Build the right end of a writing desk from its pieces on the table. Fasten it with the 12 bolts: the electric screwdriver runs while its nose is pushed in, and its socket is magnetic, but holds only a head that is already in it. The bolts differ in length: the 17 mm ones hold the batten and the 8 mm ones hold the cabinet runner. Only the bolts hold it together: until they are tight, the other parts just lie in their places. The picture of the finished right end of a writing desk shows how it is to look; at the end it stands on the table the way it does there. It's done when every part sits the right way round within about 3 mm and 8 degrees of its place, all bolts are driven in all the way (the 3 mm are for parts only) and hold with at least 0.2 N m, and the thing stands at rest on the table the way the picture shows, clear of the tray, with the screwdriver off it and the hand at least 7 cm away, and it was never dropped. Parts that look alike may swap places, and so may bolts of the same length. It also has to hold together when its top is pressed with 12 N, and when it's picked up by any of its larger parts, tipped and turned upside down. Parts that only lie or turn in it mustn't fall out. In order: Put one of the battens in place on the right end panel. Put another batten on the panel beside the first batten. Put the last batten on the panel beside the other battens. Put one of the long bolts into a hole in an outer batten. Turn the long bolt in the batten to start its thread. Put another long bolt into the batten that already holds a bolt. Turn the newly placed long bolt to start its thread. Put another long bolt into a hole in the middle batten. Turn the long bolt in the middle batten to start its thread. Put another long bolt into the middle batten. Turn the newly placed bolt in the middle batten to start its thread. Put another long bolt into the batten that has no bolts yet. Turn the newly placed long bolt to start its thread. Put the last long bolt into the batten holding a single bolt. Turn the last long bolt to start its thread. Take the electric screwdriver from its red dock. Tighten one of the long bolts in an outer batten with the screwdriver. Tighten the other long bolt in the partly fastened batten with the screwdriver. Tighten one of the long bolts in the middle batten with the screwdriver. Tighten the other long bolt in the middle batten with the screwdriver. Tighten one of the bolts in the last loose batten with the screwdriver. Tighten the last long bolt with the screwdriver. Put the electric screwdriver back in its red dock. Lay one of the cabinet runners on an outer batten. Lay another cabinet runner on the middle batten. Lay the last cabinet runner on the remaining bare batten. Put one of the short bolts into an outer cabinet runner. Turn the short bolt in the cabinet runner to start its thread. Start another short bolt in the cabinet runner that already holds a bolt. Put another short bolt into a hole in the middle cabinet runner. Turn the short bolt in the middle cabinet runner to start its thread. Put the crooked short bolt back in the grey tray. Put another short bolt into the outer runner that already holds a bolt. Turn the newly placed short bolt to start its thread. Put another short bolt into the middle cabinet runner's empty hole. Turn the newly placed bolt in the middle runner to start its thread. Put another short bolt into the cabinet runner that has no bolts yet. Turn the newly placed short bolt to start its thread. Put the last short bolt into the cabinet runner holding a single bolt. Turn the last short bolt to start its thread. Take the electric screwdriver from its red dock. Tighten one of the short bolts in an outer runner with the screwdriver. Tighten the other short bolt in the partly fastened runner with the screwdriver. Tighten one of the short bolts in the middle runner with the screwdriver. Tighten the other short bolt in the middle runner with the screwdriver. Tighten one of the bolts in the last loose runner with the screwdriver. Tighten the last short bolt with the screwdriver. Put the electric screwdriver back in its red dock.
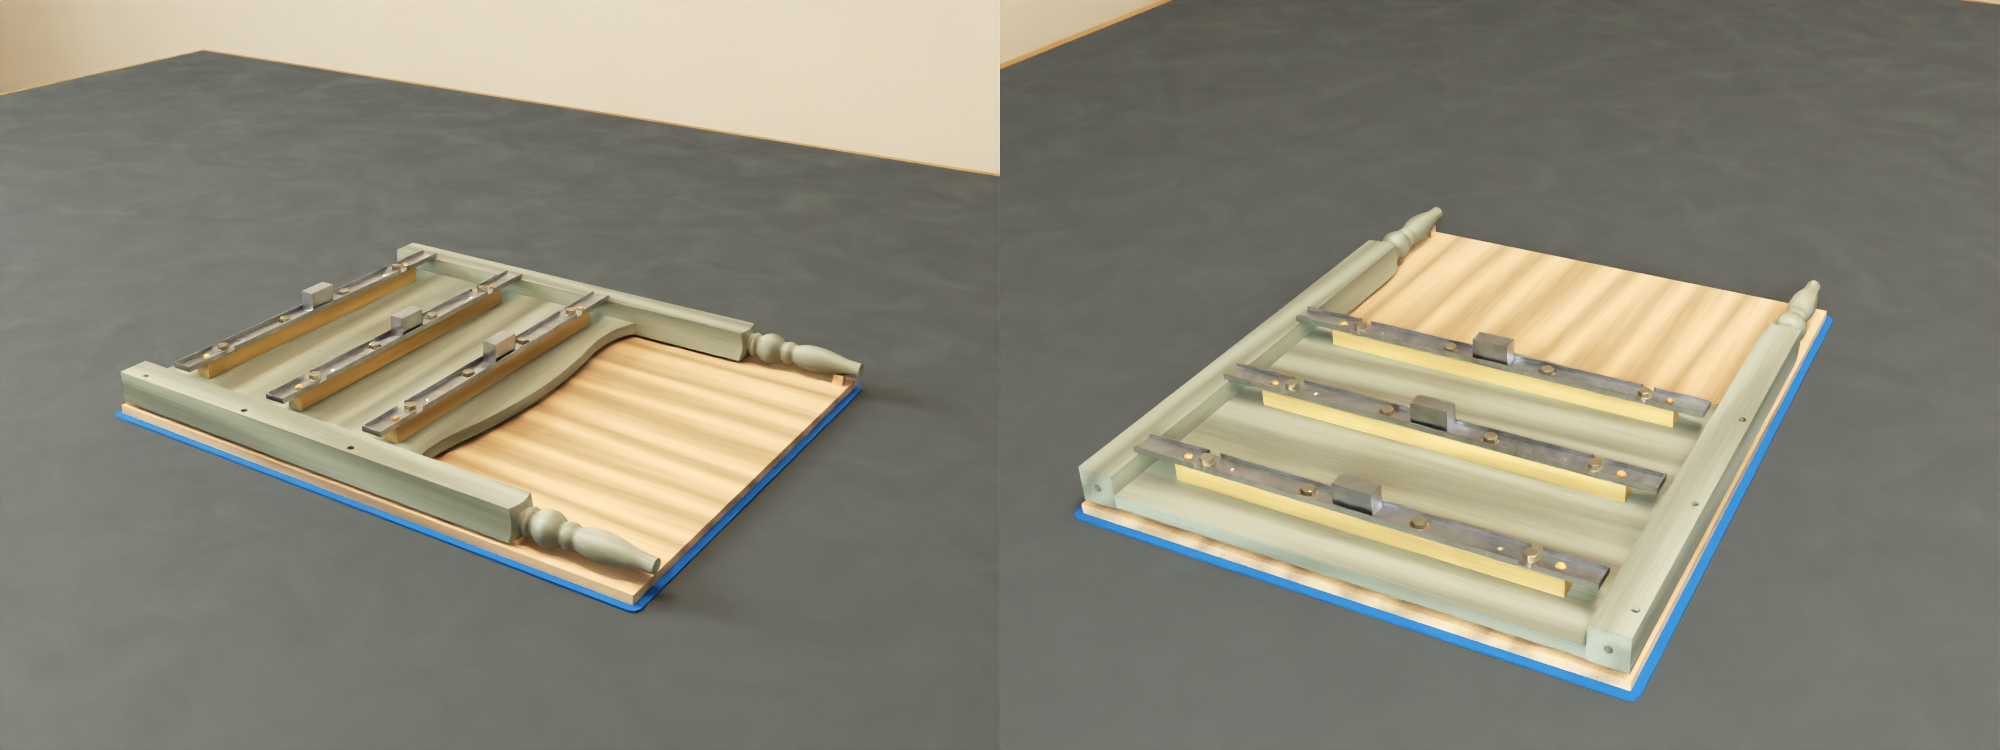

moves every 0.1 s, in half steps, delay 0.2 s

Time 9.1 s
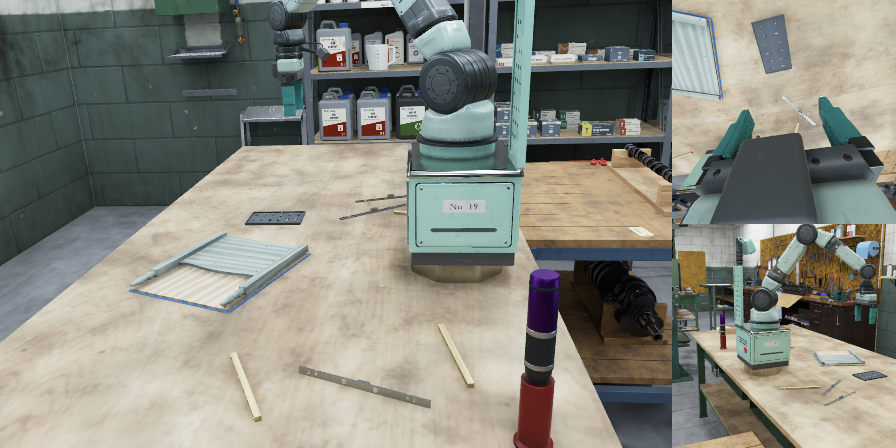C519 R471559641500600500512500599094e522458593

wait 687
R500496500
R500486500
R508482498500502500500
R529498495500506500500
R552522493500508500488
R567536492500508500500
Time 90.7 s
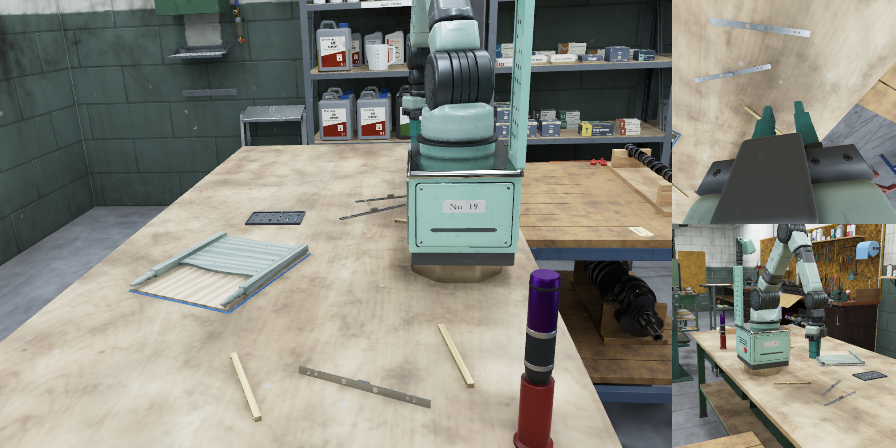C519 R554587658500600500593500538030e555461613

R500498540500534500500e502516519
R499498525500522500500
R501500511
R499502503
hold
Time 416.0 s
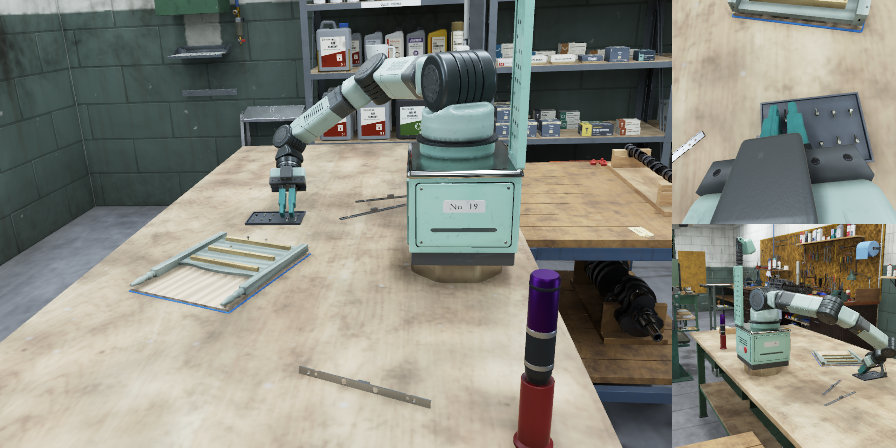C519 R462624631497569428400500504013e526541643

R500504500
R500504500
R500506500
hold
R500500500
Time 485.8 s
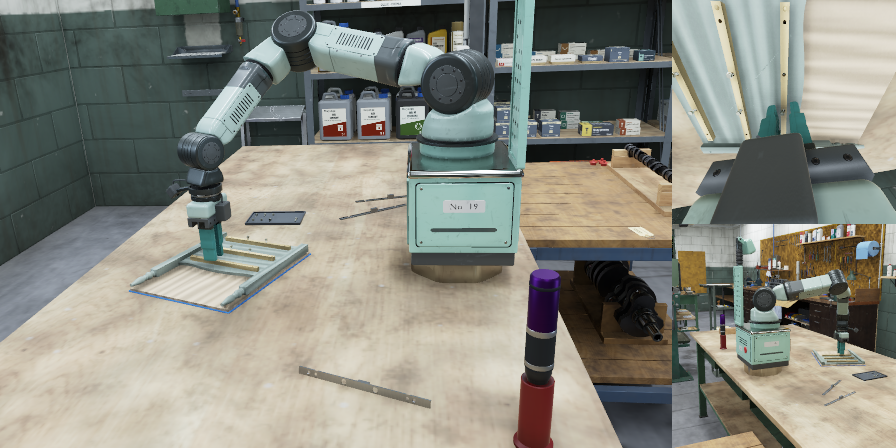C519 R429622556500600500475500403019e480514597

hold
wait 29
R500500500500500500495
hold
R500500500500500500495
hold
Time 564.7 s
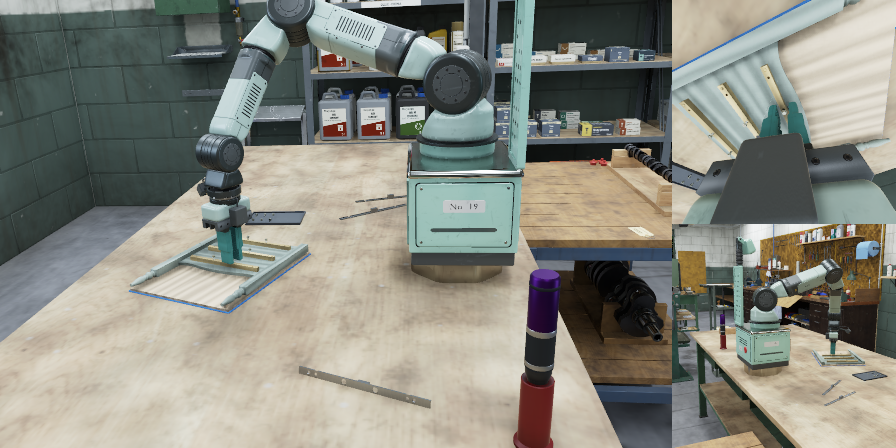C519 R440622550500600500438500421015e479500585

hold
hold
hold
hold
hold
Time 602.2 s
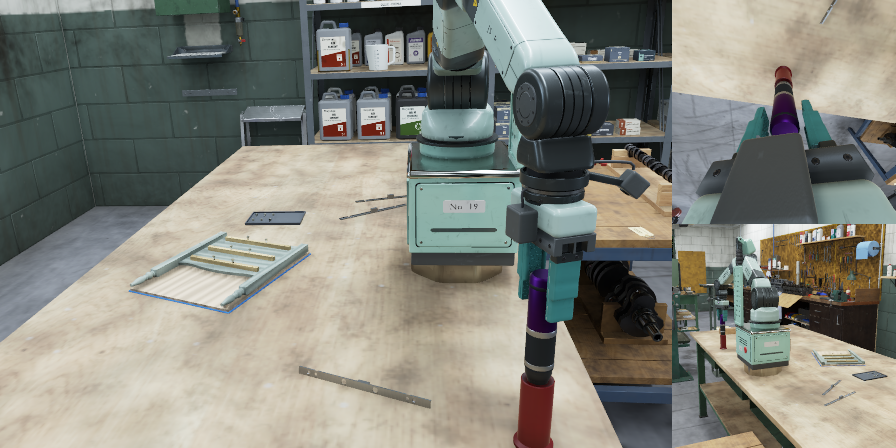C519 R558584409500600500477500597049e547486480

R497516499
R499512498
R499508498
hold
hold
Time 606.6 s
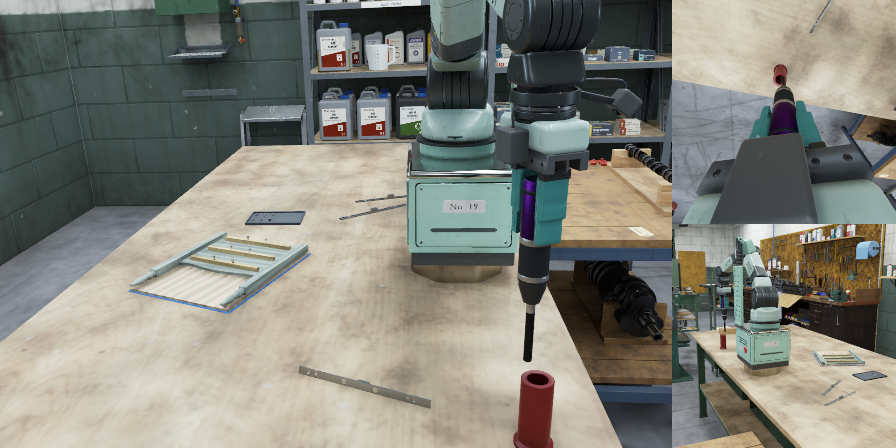C519 R552558414500600500470500596034e545473491

R433484573500486500500
R434488574503488501500e467462560
R431488578503488501500
R432490580500486500500
R434490579500488500500
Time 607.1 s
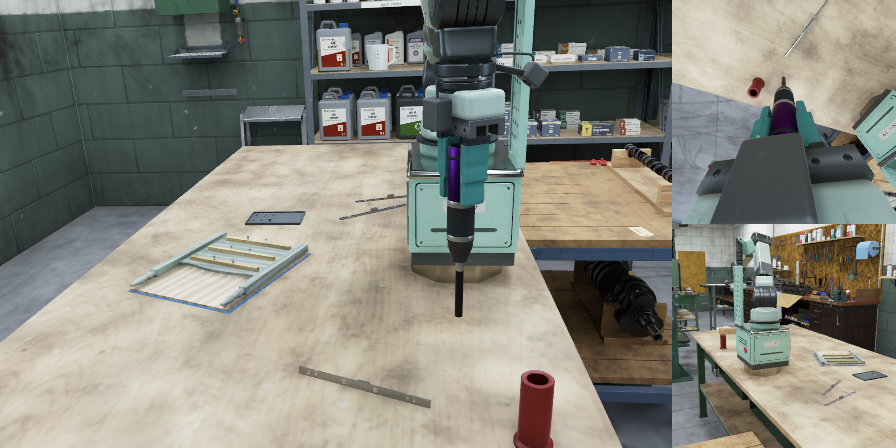C519 R533554433500600500458500591034e536461507

R432490580500488500500
R434492579502488499500
R434494579502488499500
R431492578501488502500
R432494580501490502500
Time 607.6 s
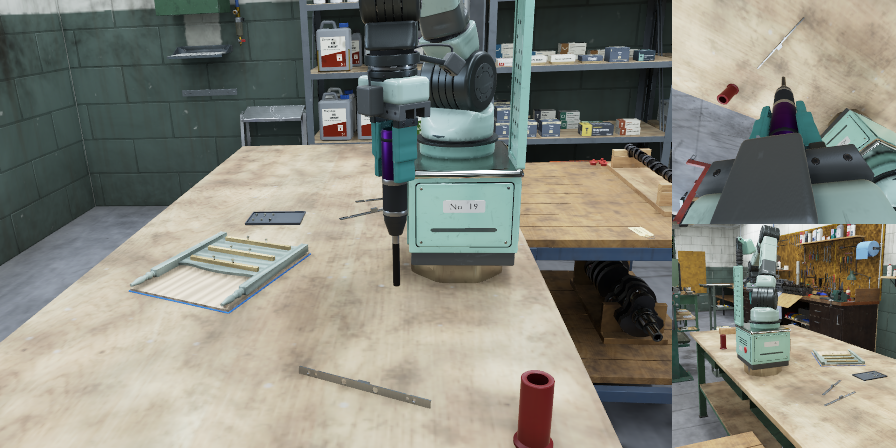C519 R515552454501600500448500585034e532453524

R434498579500490500500
R435500581500488500500
R437500580500488500500
R440500578500490500500
R437500580501490502500
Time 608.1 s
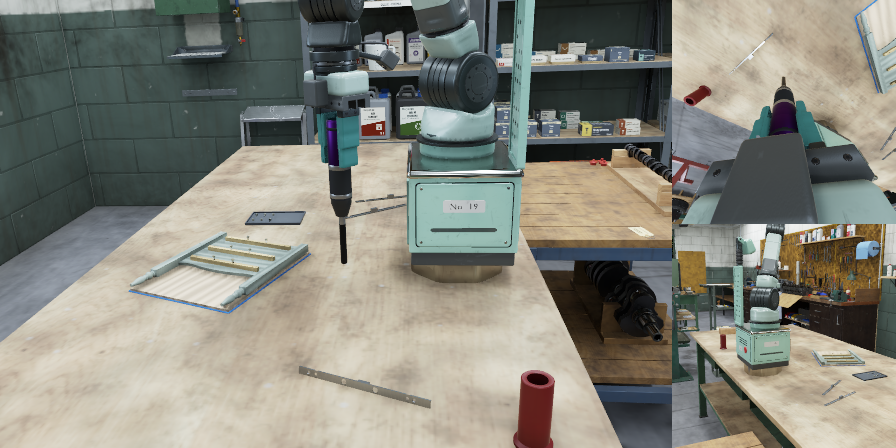C519 R495552478500600499438501579034e531450536

R439502581503488501500
R441504580502488499500
R438504583500490500500
R437504582500490500500
R439502581501488502500
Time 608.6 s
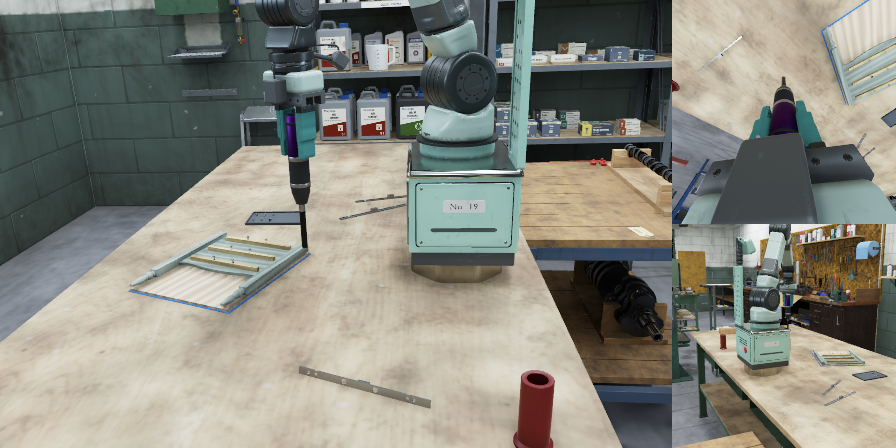C519 R479554500500600500431500572034e528449544

R438504583501488502500
R438506583500488500500
R439508581500488500500
R438510583500488500500
R442514582500488500500
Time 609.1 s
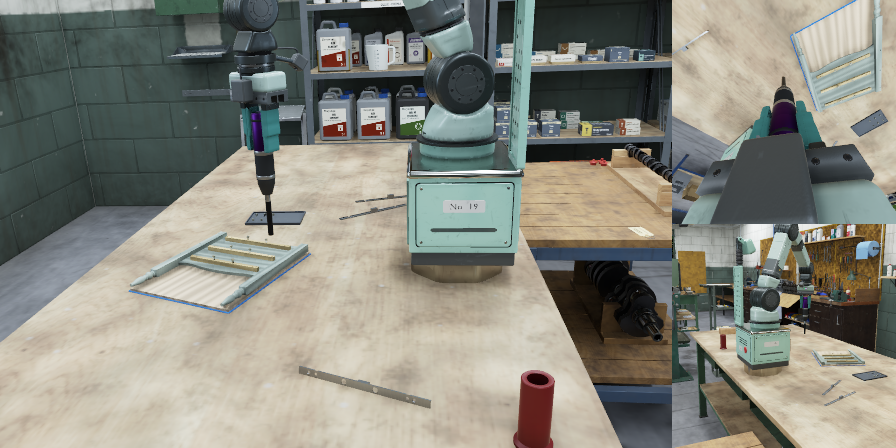C519 R463556519500600500423500564034e522450552

R442516582500488500500
R446518575501488502500
R450520567501488502500
R456522559500488500500
R464522549500490500500
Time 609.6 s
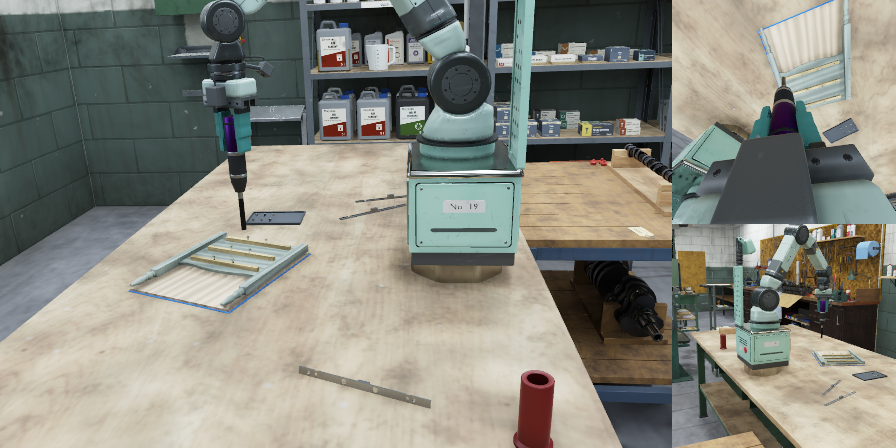C519 R448561540500600500416500555034e512456560

R471522541500492500500
R481520529500492500500
R488518521501494502500
R493518512501496502500
R496516506500496500500
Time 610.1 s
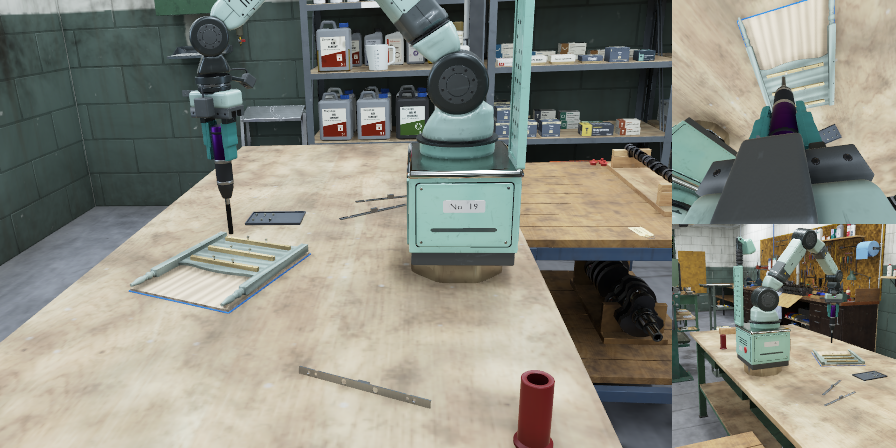C519 R441567550500600500412500548034e505460564

R499512503
R498506501500498500500
R500502500
R500500500
hold
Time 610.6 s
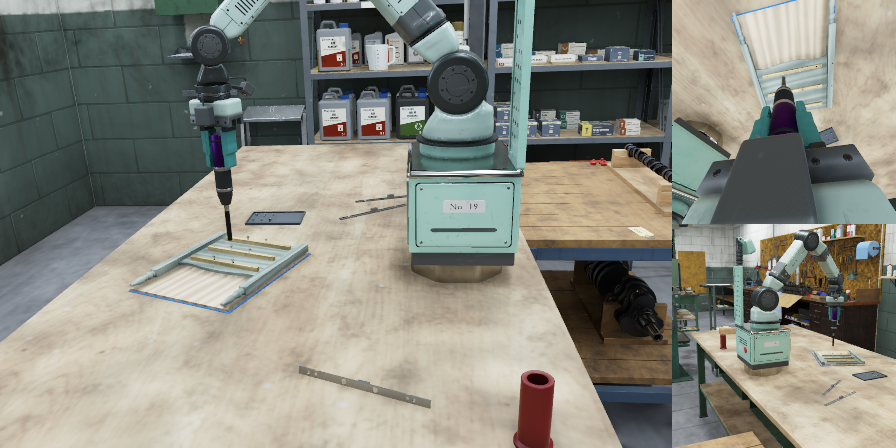C519 R440570551500600500411500546034e504462565

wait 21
R500502500
R500512500
R502522499
R501526497
R501524497
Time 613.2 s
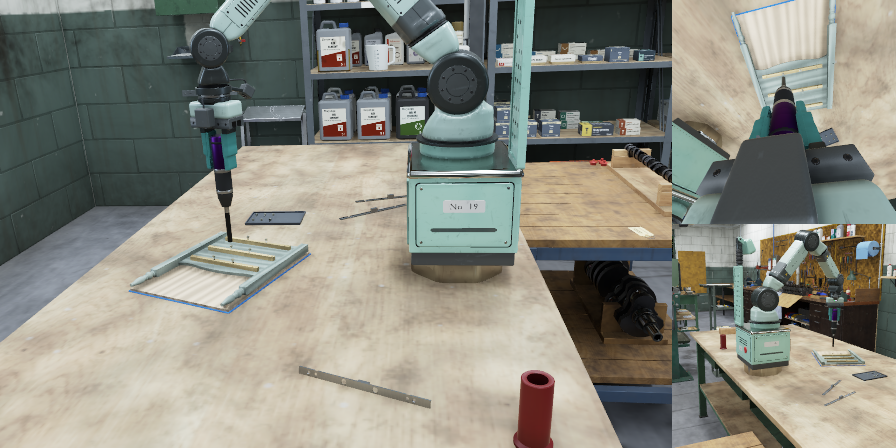C519 R440572551500600500411500546034e502463565

R500518500
R501512502
R500510500
R500508500
R500504500
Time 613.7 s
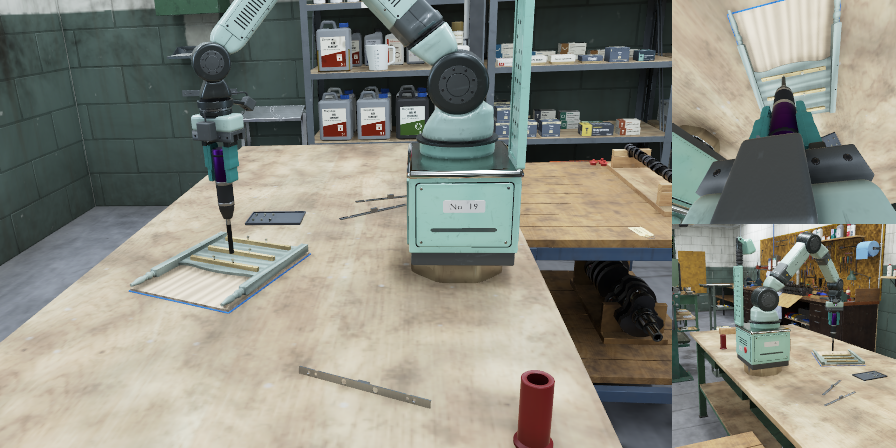C519 R440578550500600500411500546034e499465565

R500502500
hold
hold
hold
hold
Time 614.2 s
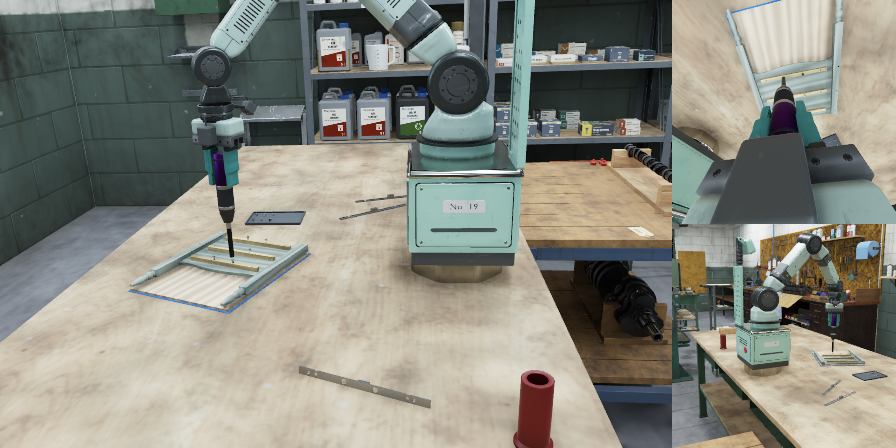C519 R440580550500600500411500546034e499466565

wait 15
R499502503
R499504503
R499502503
R500502500
R500502500
R500502500
R500502500
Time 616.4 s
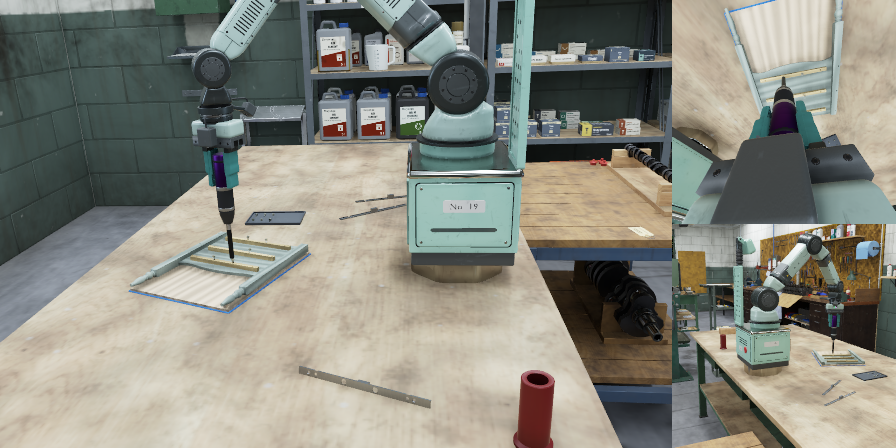C519 R440581551500600500411500546034e498466565

R500498500
hold
hold
hold
hold
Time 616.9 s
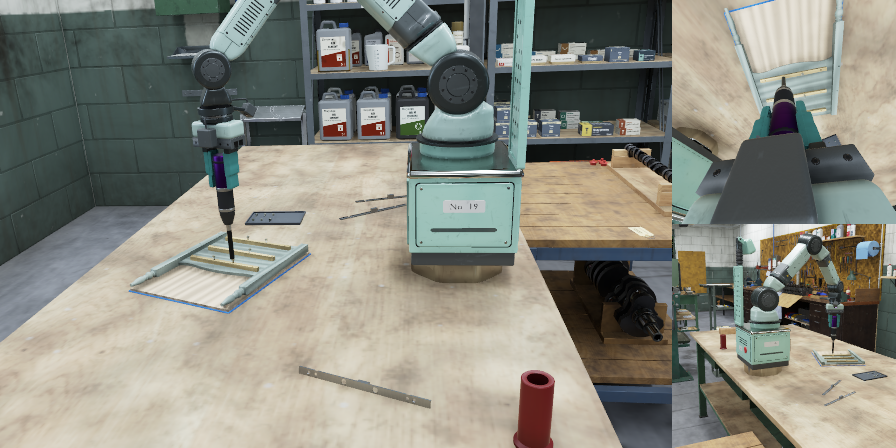C519 R440581551500600500411500546034e498466565

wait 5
R500502500
R500508500
R500512500
hold
hold
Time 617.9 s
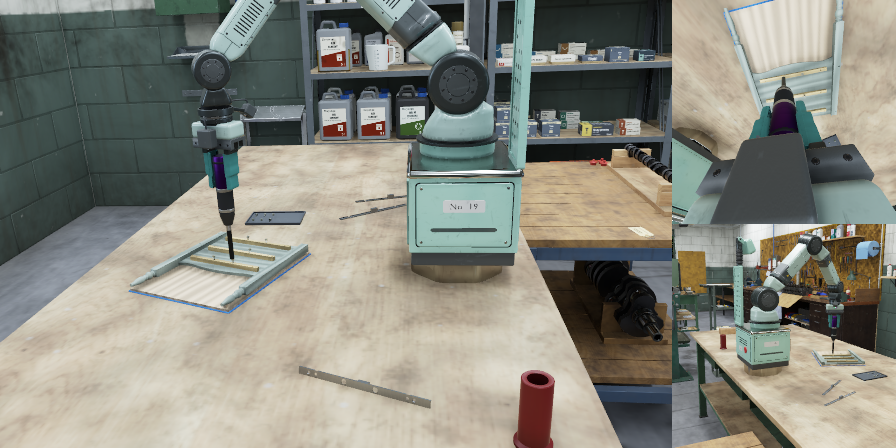C519 R440582551500600500411500546034e498467565

hold
R499508498
hold
R499508498
hold
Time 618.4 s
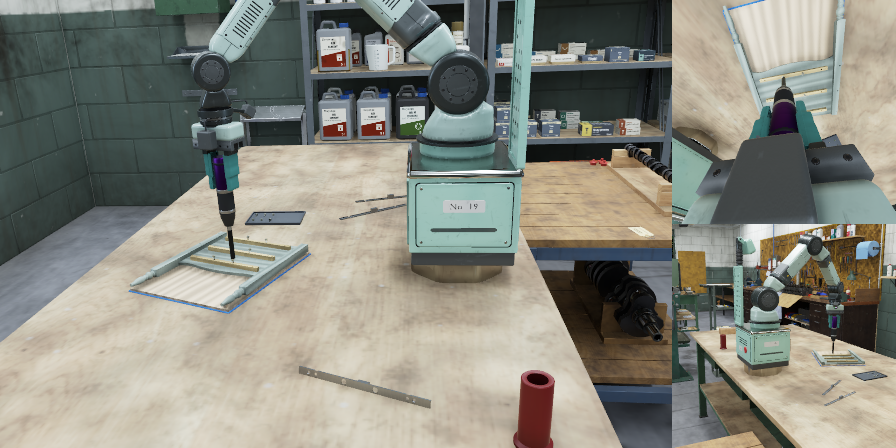C519 R440582551501600500411501546034e497467565

hold
hold
R500508500
hold
hold
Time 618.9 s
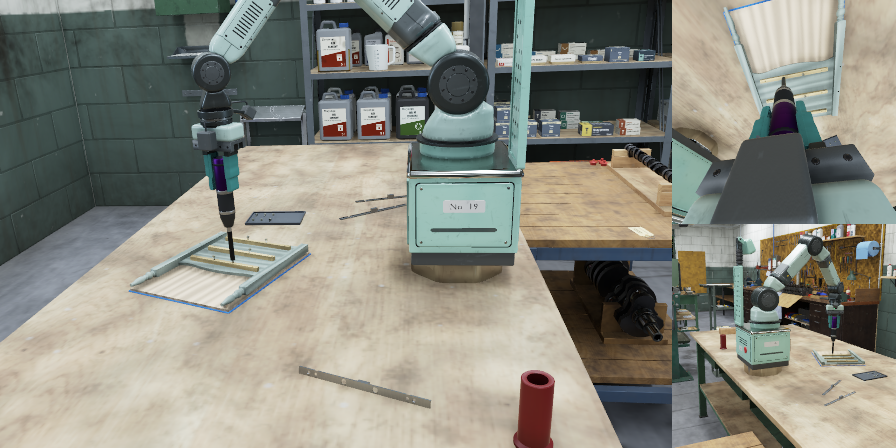C519 R440582551501600500411501546034e497467565

R501508502
hold
hold
hold
R500508500
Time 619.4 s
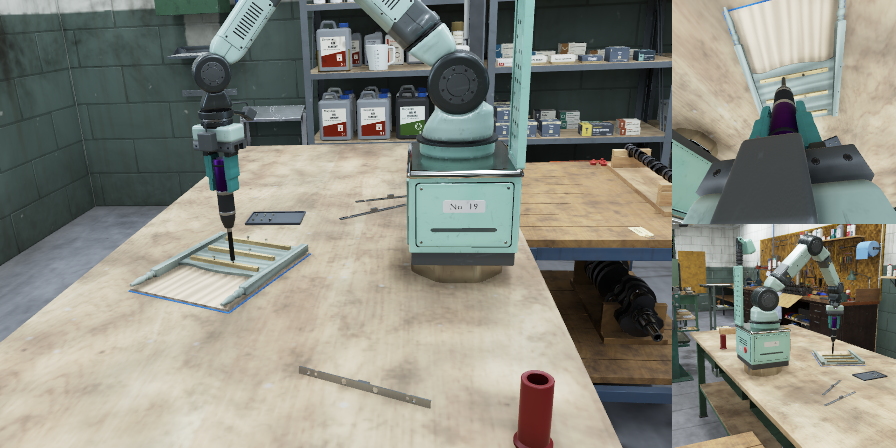C519 R440583551500600500411501546034e497467565

hold
hold
R500508500
hold
hold
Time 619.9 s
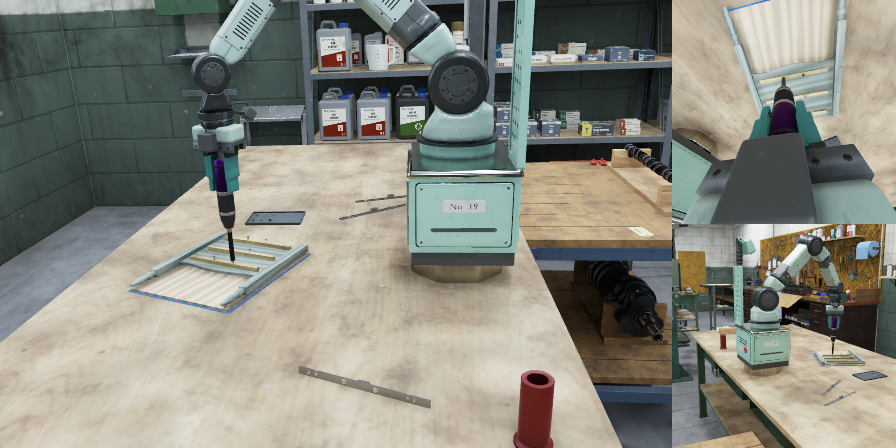C519 R440583551501600500411501546034e497467565

R501508502
hold
R500510500
hold
R500508500
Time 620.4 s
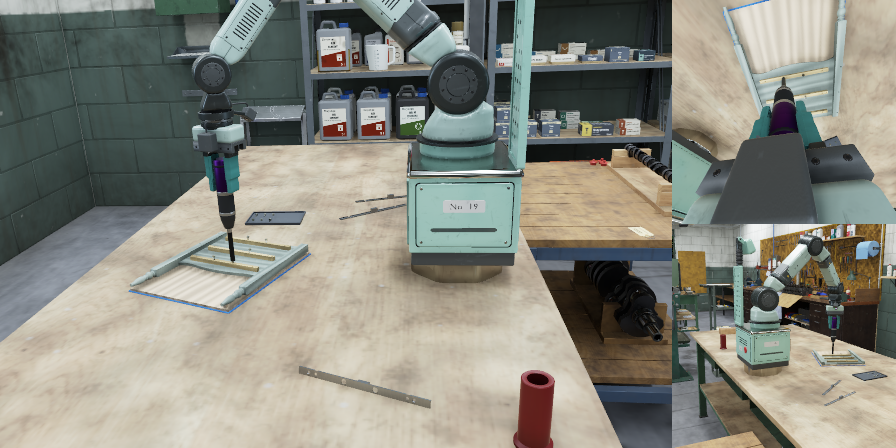C519 R440583551501600500411501546034e497468565

hold
hold
hold
R500508500
R500510500
